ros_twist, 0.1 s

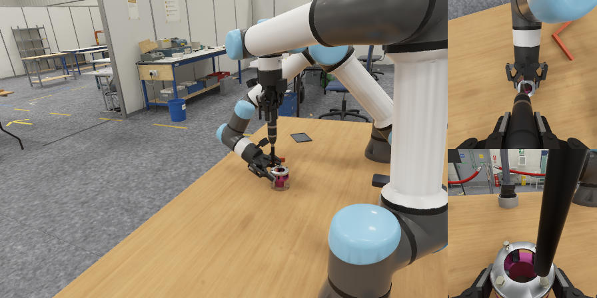R 391 -21 51, -89 21 -41, 23 97 0, 68. L 403 -7 285, -1 0 -100, -26 -97 1, 31. Camera 34 938 586, 48 -79 -38, -87 -49 -8

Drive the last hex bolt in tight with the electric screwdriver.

right_twist: {linear: {x: 0.000, y: 0.000, z: 0.000}, angular: {x: 0.00, y: 0.00, z: 0.00}}
right_gripper: {position: 0.058}
left_twist: {linear: {x: -0.070, y: -0.045, z: 0.035}, angular: {x: 0.00, y: 0.00, z: 0.00}}
left_gripper: {position: 0.001}
